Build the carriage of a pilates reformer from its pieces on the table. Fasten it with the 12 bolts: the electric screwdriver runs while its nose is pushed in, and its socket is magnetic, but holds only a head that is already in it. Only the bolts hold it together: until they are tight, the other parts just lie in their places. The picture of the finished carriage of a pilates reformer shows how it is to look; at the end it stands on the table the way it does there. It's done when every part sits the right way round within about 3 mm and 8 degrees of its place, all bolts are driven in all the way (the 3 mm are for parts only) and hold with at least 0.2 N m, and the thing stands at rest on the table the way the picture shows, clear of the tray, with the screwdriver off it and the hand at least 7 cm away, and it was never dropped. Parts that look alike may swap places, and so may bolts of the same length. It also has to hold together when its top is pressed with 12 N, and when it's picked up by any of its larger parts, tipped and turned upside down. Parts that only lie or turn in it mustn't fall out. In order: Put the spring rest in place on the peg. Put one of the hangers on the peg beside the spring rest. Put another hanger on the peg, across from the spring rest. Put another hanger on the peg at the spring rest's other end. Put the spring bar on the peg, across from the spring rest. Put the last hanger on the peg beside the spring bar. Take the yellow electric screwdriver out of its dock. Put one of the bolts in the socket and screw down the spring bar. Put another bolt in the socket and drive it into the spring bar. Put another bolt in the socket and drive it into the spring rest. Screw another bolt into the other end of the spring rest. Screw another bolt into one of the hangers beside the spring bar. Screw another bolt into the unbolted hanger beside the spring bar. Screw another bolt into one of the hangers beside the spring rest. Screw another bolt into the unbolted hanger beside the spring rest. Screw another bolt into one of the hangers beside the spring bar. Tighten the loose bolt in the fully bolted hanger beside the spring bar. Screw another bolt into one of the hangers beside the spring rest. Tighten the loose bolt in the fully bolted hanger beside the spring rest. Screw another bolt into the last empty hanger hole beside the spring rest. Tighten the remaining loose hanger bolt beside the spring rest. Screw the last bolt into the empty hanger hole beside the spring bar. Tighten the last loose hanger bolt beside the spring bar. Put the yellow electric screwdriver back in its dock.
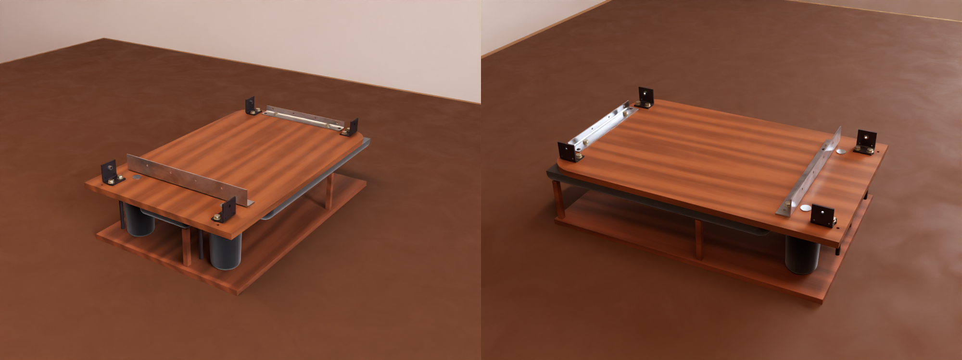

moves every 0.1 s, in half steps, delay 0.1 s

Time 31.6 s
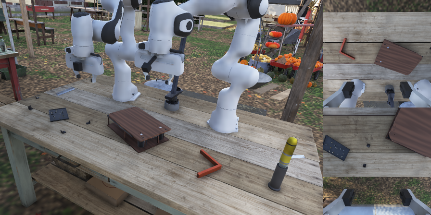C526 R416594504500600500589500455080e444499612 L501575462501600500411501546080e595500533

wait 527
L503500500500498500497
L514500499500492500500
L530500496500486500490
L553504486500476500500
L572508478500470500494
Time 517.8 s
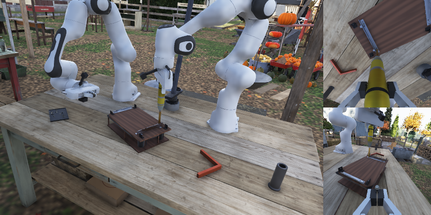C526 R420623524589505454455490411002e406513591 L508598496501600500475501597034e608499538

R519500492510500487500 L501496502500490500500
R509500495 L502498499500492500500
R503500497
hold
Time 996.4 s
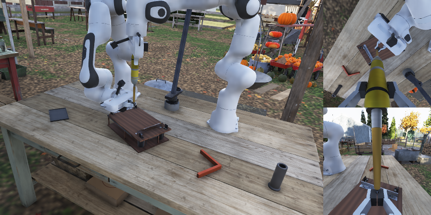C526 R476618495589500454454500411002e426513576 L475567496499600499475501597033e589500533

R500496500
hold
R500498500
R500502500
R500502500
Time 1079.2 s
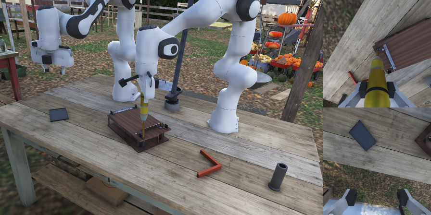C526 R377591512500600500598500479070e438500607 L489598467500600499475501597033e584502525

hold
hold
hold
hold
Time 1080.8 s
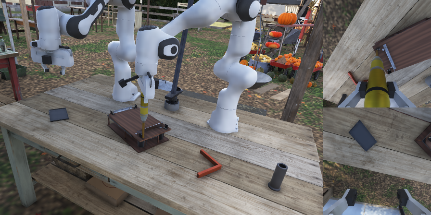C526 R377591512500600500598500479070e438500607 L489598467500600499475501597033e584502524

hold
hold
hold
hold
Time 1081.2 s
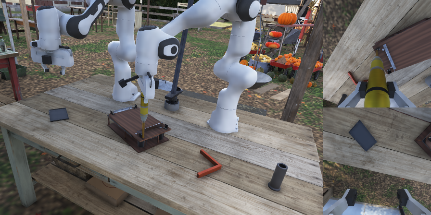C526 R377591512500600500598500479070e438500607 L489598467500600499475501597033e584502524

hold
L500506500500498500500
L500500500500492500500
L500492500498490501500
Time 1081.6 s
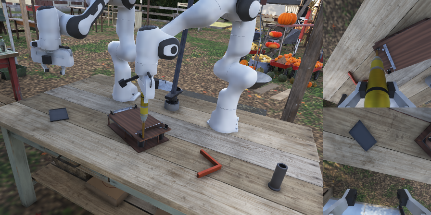C526 R377591512500600500598500479070e438500607 L489598467500600499475501597033e584502524

L503484500
L501480502
L500480500
hold
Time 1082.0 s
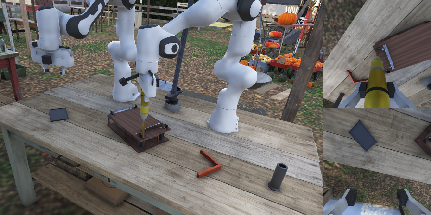C526 R377591512500600501598500479070e438500607 L489596467500600499471501596033e585502525

hold
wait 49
L500498503
L502498509
L497498513
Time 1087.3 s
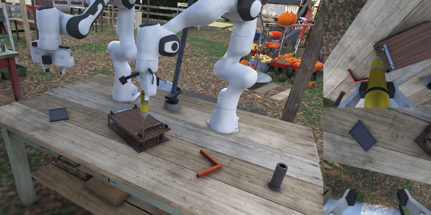C526 R377591512500600501598500479070e438500607 L489595467500600499471501596033e585502525

L493496513
L490498510502500499500
L488500504
hold
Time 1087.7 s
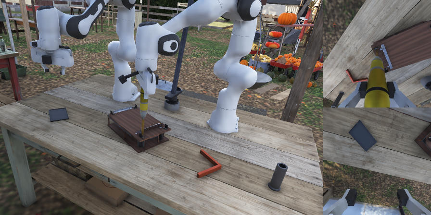C526 R377591512500600501598500479070e438500607 L488595469500600499471501596033e586502526

L496500501
L500502500
L500506500
L500506500
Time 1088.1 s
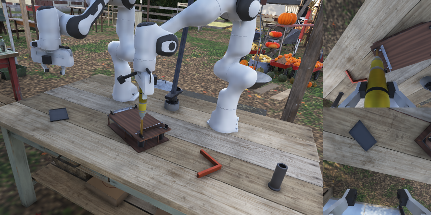C526 R377591512500600501598500479070e438500607 L487596470500600499471501596033e584502525

L500504500
L500504500
L500506500
L500508500
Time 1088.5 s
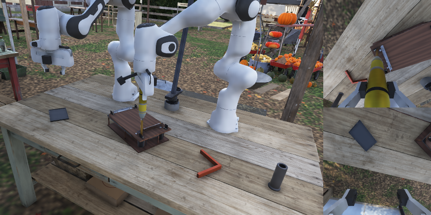C526 R377591512500600501598500479070e438500607 L487596470500600499471501596033e584502525

hold
hold
L500508500
hold
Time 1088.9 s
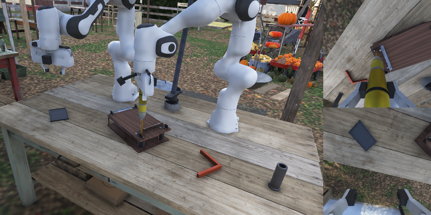C526 R377591512500600501598500479070e438500607 L487597470500600499471501596033e584502525

L500508500
L501510502
L503508500
L502508499
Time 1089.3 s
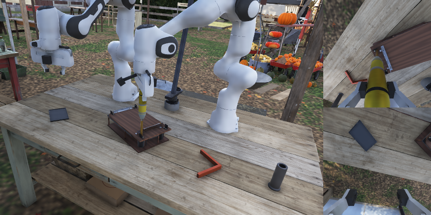C526 R377591512500600500598500479070e438500607 L487597469500600499471501596033e584502525

hold
L501508502
L501508502
L501510502
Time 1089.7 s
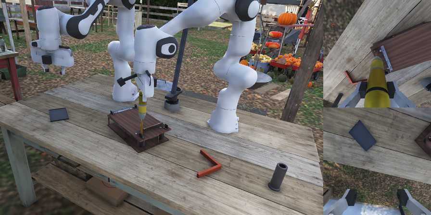C526 R377591512500600501598500479070e438500607 L487598469500600499471501596033e584502525

hold
hold
hold
hold
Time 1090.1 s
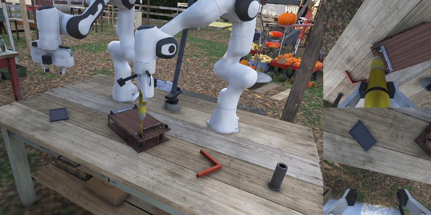C526 R377591512500600500598500479070e438500607 L487598469500600499471501596033e584502525

L500508500
hold
hold
L501508502
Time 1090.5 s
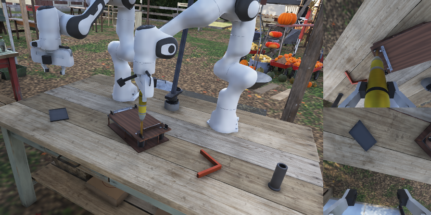C526 R377591512500600501598500479070e438500607 L487598469500600499471501596033e583502525

hold
hold
hold
hold
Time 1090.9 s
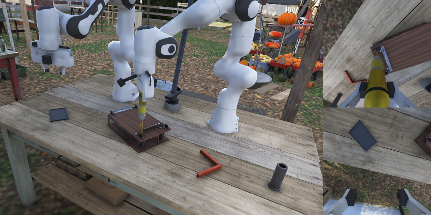C526 R377591512500600501598500479070e438500607 L487598469500600499470501595033e583502525

hold
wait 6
L501502502500494500500
L501494502500490500500
L501486502500492500500
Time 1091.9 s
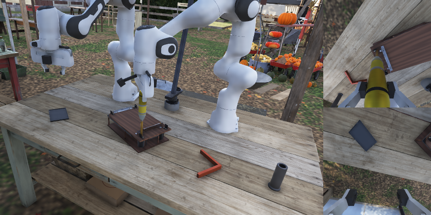C526 R377591512500600501598500479070e438500607 L487598469500600499469501595033e584502525

L500480500
L500480500
hold
hold
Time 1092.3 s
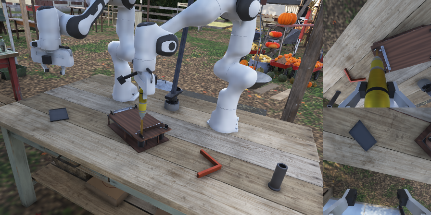C526 R377591512500600501598500479070e438500607 L487595470500600499466501594033e585502526

hold
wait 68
L500492500
L499478498
L499456498
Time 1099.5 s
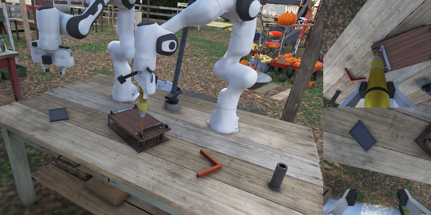C526 R377591512500600501598500479070e438500607 L487594470500600499466501594033e585502526

L500432497500496500500
L510420490500492500500
L533424468500484500500
L556438445500478500500
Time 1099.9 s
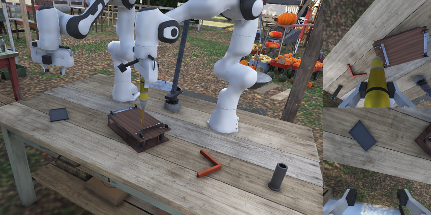C526 R377591512500600501598500479070e438500607 L489580468500600498462501592033e588501528

L568454432500476500500
L574464430500478500500e532496498
L577472427500478500500
L580476427502480499500
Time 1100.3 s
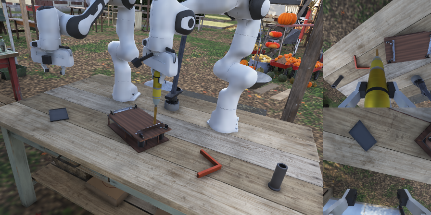C526 R377591512500600501598500479070e438500607 L503571454500600499447501585033e595500529

L581480429502480499500
L586482431500480500500
L588486434498480501500
L590490440499480498500
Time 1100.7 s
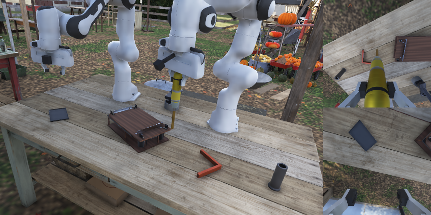C526 R377591512500600500598500479070e438500607 L524567438500600499433501575033e601500529

L594492445499480498500
L598492449500482500500
L603496455500482500500
L602498461500480500500
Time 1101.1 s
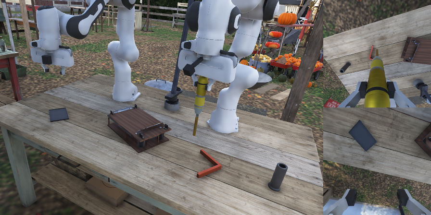C526 R377591512500600500598500479070e438500607 L542566428500600499425501566033e604499529

L603496468499480498500
L607496470499482498500
L609498476500482500500
L613502481500480500500e528502513
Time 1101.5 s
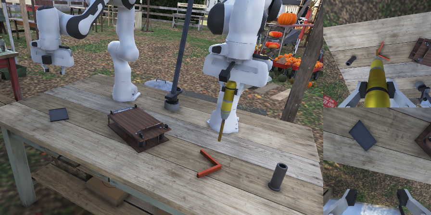C526 R377591512500600500598500479070e438500607 L564566422501600499416501555033e609500532

L612502486500482500500
L611502490502482499500
L609506492502482499500
L609510492499480498500
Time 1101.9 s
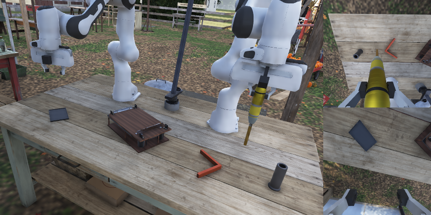C526 R377591512500600500598500479070e438500607 L591568419501600500409501541033e615500535

L606512494499480498500
L602514499500480500500
L604522501500480500500
L602530502500480500500
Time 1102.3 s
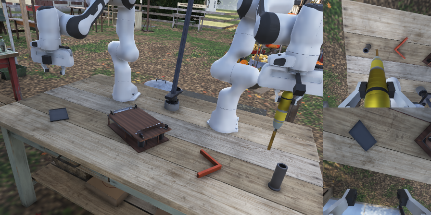C526 R377591512500600500598500479070e438500607 L610571419501600500404501529033e617500537

L588540504500480500500
L565544507499482498500
L533542506499488498500
L510534502499494498500
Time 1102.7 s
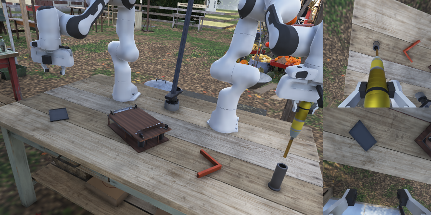C526 R377591512500600500598500479070e438500607 L627580420501600499401501515033e617501536

L500520500
hold
L500496500
hold
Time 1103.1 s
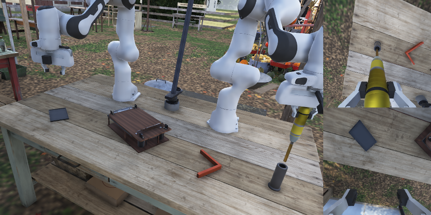C526 R377591512500600501598500479070e438500607 L627583420501600499401501514033e617500536

hold
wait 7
L500510500
L501524502
L501540502
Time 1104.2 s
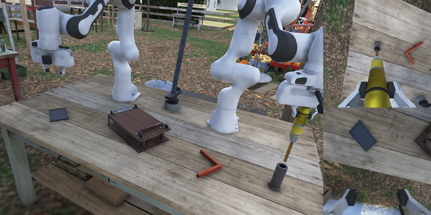C526 R377591512500600500598500479070e438500607 L627584420501600499401501514033e617500535

L501550502
L500556503
L498554501
L498554501
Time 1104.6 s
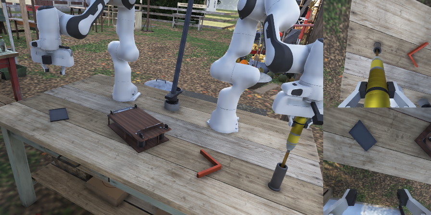C526 R377591512500600501598500479070e438500607 L628594420501600499401501515033e615500532

L498554501
L500550500
L502544499
L500538500
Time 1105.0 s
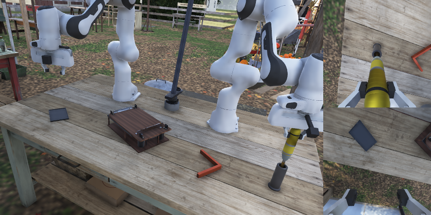C526 R377591512500600501598501479070e438500607 L627606420501600499401501515033e612500525

L500530500
L500520500
L501514502
L500510500
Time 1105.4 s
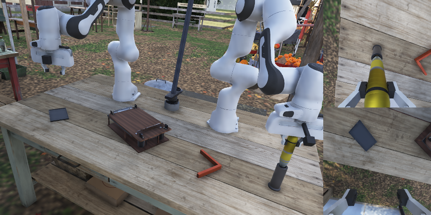C526 R377591512500600501598501479070e438500607 L627613420501600499401501515033e609501520

L500508500500498500527
L500506500
hold
hold
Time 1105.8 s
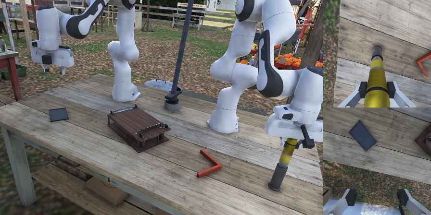C526 R377591512500600501598500479070e438500607 L627615420501600499401501514040e609501519

hold
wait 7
L500498500
L500484500
L501466502
